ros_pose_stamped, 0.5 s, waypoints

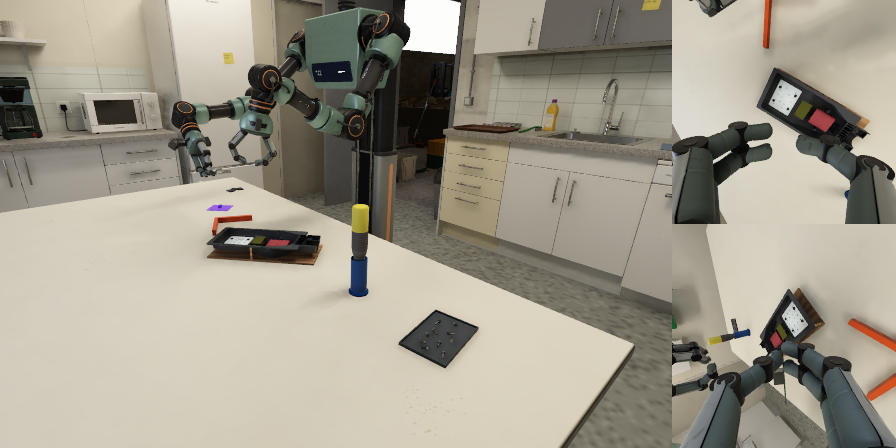R 632 19 974, 0 74 -67, 0 -67 -74, 0, tips 0 -9 146, 12 5 147, -12 5 147. L 580 203 1015, 21 -11 -97, -90 36 -24, 22, tips 0 20 129, 12 -19 130, -12 -19 130. Base. Camera 1040 1156 1221, -59 -73 -35, -78 63 0
right_pose: {position: {x: 0.6317, y: 0.0186, z: 0.9740}, orientation: {x: -0.914, y: 0.000, z: 0.000, w: 0.405}}
right_gripper: {position: 0.0000}
right_thumb: {thumb_x: 0.0000, thumb_y: -0.0086, thumb_z: 0.1457}
right_index: {index_x: 0.0115, index_y: 0.0051, index_z: 0.1470}
right_middle: {middle_x: -0.0115, middle_y: 0.0053, middle_z: 0.1471}
left_pose: {position: {x: 0.5797, y: 0.2025, z: 1.0153}, orientation: {x: -0.555, y: 0.823, z: -0.107, w: 0.059}}
left_gripper: {position: 0.0221}
left_thumb: {thumb_x: 0.0000, thumb_y: 0.0203, thumb_z: 0.1288}
left_index: {index_x: 0.0115, index_y: -0.0189, index_z: 0.1301}
left_middle: {middle_x: -0.0115, middle_y: -0.0187, middle_z: 0.1301}
base: {forward: 0.0000, left: 0.0000, turn_left: 0.000}

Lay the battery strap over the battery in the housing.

right_pose: {position: {x: 0.6318, y: 0.0189, z: 0.9740}, orientation: {x: -0.914, y: 0.000, z: 0.000, w: 0.405}}
right_thumb: {thumb_x: 0.0000, thumb_y: -0.0009, thumb_z: 0.1426}
right_index: {index_x: 0.0115, index_y: -0.0015, index_z: 0.1441}
right_middle: {middle_x: -0.0115, middle_y: -0.0027, middle_z: 0.1431}
left_pose: {position: {x: 0.5886, y: 0.1765, z: 1.0101}, orientation: {x: -0.692, y: 0.708, z: -0.142, w: -0.012}}
left_gripper: {position: 0.0197}
left_thumb: {thumb_x: 0.0000, thumb_y: 0.0203, thumb_z: 0.1287}
left_index: {index_x: 0.0115, index_y: -0.0179, index_z: 0.1302}
left_middle: {middle_x: -0.0115, middle_y: -0.0178, middle_z: 0.1301}
base: {forward: 0.0000, left: -0.0001, turn_left: 0.000}
